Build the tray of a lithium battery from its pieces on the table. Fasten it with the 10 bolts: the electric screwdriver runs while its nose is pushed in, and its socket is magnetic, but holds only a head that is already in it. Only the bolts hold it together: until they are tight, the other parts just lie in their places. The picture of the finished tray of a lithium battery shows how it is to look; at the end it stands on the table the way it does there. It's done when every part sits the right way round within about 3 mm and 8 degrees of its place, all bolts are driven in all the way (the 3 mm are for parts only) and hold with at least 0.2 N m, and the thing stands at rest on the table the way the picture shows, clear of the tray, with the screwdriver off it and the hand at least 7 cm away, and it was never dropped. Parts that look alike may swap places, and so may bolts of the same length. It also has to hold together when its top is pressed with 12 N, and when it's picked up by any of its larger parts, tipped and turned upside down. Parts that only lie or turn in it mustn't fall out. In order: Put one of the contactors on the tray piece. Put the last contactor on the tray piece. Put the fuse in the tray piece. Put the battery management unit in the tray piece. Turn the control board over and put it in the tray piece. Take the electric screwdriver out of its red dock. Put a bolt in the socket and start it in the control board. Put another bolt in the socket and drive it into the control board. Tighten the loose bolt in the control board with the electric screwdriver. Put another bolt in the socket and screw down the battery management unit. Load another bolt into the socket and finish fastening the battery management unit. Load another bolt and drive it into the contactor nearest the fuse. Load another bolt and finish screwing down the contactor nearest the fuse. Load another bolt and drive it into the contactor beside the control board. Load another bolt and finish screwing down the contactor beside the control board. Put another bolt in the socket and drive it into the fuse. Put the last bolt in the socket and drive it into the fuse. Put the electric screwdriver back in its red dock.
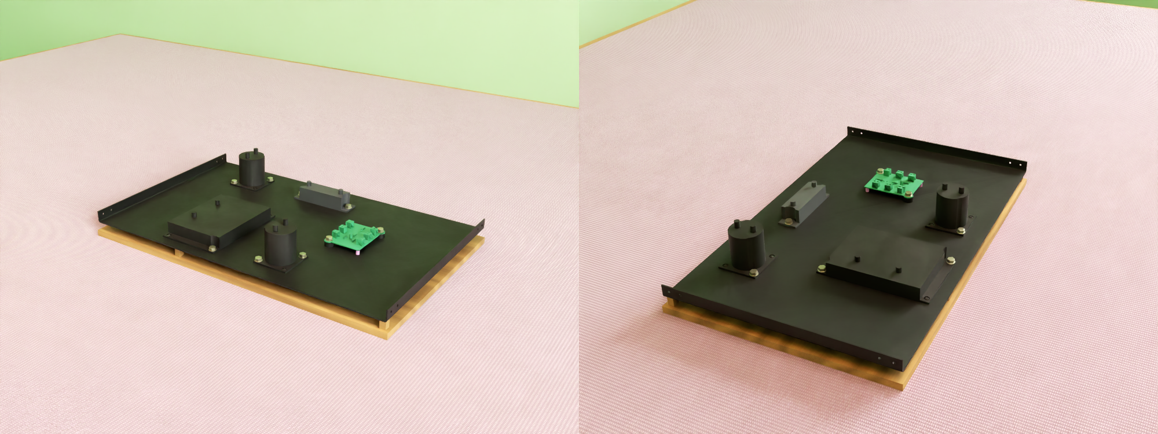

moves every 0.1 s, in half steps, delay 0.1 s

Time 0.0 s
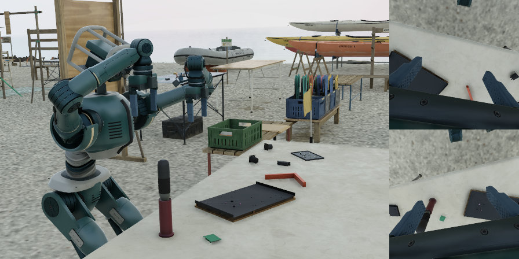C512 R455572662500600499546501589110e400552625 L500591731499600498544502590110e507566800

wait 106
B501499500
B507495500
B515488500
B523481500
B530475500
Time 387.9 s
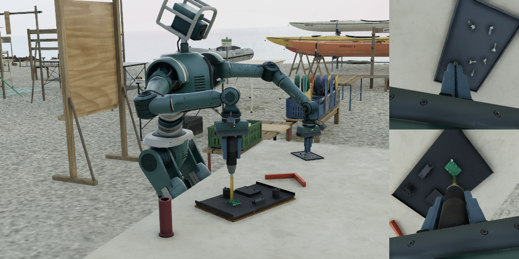C512 R529614661501600500401501486036e456568678 L632654830499600505408501460002e592559875

R491454513502496500500 L465484450473518511500
R481446522502492500500 L453488435466524512500
R472444531500490500500 L445490418458528514500
R465442542500486500500 L440492405452532515500
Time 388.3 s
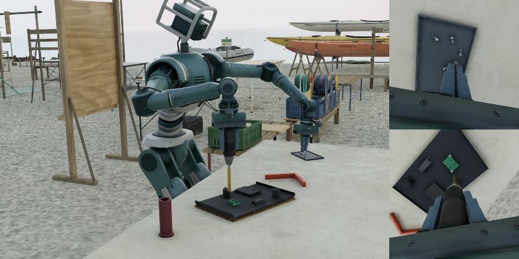C512 R526605665501600501402501482036e455566678 L624651819490598486404487475002e591559879

R462444556500484500500 L436496403448532512500
R467450565500480500500 L434496400447530510500
R476458572502478500500 L434492400443530508500e492548495
R496466576502478500500 L434490400441528504500
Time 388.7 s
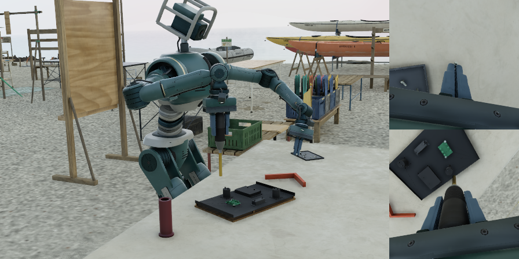C512 R519594676501600500405501470036e447560679 L611650798475586455403475505002e590567879

R517476580502478500500 L436490403441526502500
R539486583500480500500e564524489 L436490403442522500500
R553492584500480500500e582516489 L438490405442520498500
R563494587500480500500e591504492 L443490413444516496500
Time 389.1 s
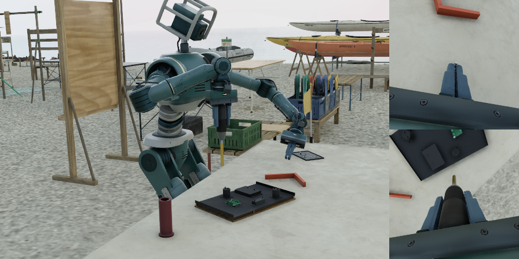C512 R525590695501600501411501454036e458563677 L595647775463558427408484535002e586584875

R565496588502480500500e595492496 L450490426450514497500
R567500588502480498500e595482500 L458492441460510496500
R567500586500480500500e594474506 L467494454470508497500
R567498586500478500500e595462512 L479494470478504498500e484530482
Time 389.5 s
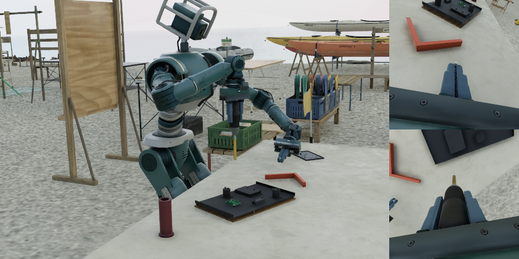C512 R538591711501600501418501443036e473561677 L587645763458537417410497544002e581594870

R565498586502478498500e591452518 L488496481486502498500
R563500583500480498500e590458526
R565494584500482498500 Le500500500
R565498586500480500500e596486545
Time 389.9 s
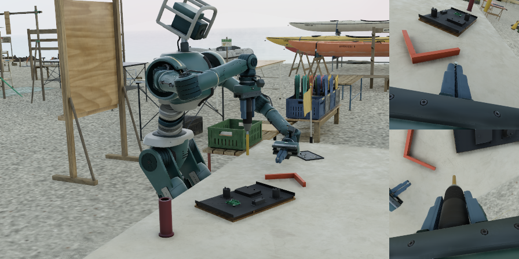C512 R551590729500600501427501431036e493553680 L585644759457530415411502546002e579598867

R567500584502478500500 Le502504504
R570496580502478498500e586490556
R570500576500478498500
R571510568500474500500
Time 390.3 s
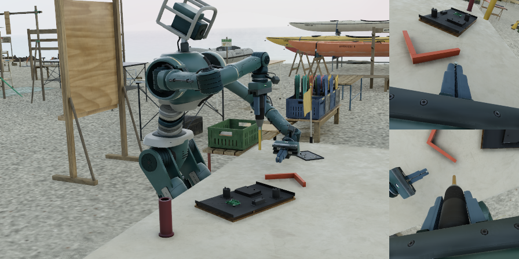C512 R566590746500600502439501421036e513550691 L585644759457530415411502546002e579598867

R572510558500472498500
R563514545502474498500
R553520532500478498500
R542526521500482500500
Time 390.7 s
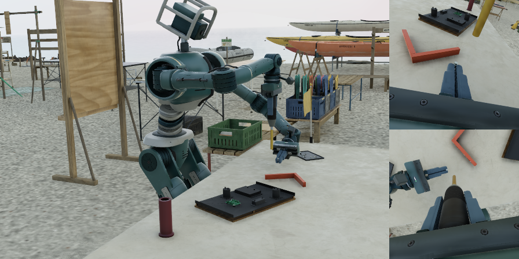C512 R580593757500600502454501411036e526551704 L585645759457530415411501546002e579598867

R531528511500486500500
R516526504502492500500
R506520501500496498500
R502512500
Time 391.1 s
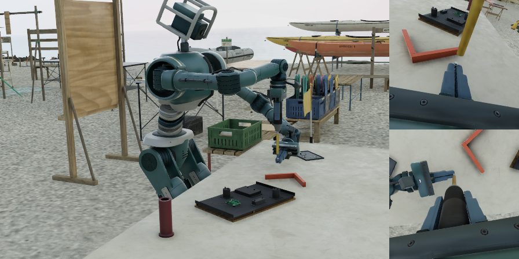C512 R585599759500600502462501407036e530553709 L585645759457530415411501546002e579598867

R500506500
hold
hold
L500498500
hold
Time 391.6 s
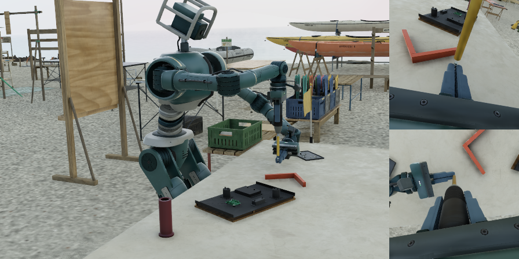C512 R585600759500600501463501407036e530554709 L585645759457530415411501546002e579598867

hold
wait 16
L500496500
L500490502
L502488502
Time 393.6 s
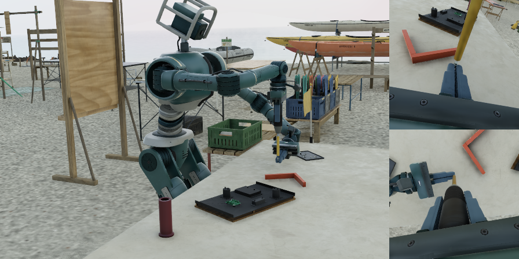C512 R585600759500600501463501407036e530554709 L585644759457530415411501546002e579597868

L502490500
hold
L500496500
hold
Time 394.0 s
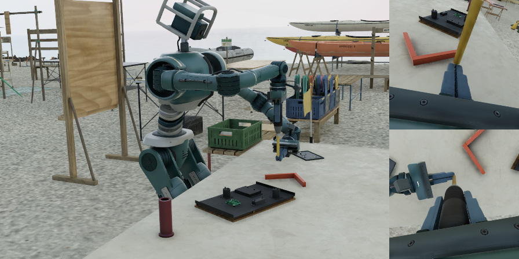C512 R585600759500600501463501407036e530554709 L585642759457530415411501546002e580597868

L500496500
hold
L500498500
hold
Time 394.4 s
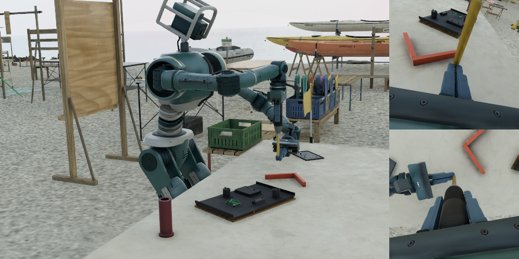C512 R585600759500600501463501407036e530554709 L585642759457530415411501546002e580597868

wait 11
R500498500500496500500
R500500502500482500500
R502500502500468500500
R502500502500462500500
R500500502500462500500
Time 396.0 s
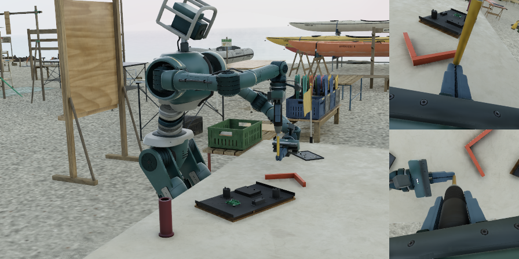C512 R585600760500600501474501403036e530554709 L585642759457531415411501546002e580597868

R498500500500462500500
R498500500500460500500
R498500498502462500500
R500500498500462500500
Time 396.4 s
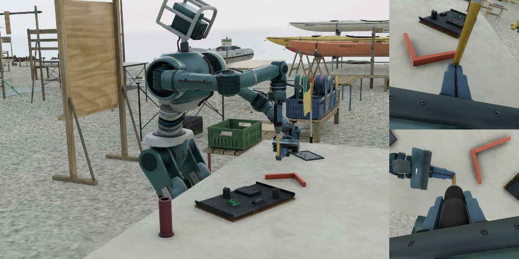C512 R585601760500600501502501400036e530554709 L585642759457530415411501546001e580597868

R500500498500462500500
R502500500500462500500
R502500500500462500500
R502500502500462500500
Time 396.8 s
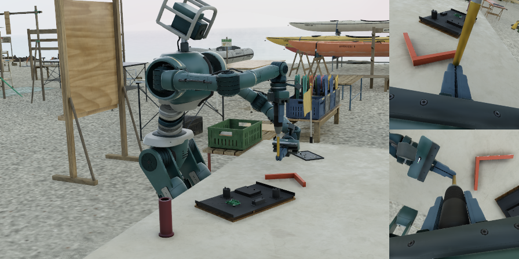C512 R586601760499600502529502404036e530554708 L585642759457530415411501546002e580597868

R500500504500462500500
R500500504500462500500
R498500502500462500500
R498500500500462500500
